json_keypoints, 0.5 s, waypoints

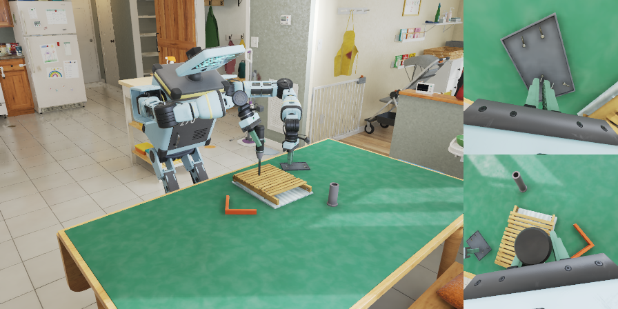R 633 -3 266, 46 23 -86, 43 -90 -1, 36. L 481 363 26, 1 0 -100, 35 -94 0, 8. Base. Camera 1716 -1017 804, -73 57 -37, 62 78 0
{"right": {"points": [577.5, -30.0, 369.3, 620.6, 22.6, 266.5, 644.7, -28.4, 265.9]}, "left": {"points": [480.7, 362.6, 146.5, 486.5, 349.6, 26.5, 476.5, 376.2, 26.5]}, "base": [0.0, 0.0, 0.000]}

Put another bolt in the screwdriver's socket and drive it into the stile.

{"right": {"points": [575.9, -29.7, 370.1, 622.6, 17.7, 267.5, 642.0, -24.4, 267.4]}, "left": {"points": [480.9, 362.7, 141.5, 487.0, 349.3, 21.5, 476.7, 376.7, 21.5]}, "base": [-0.1, 0.1, 0.000]}
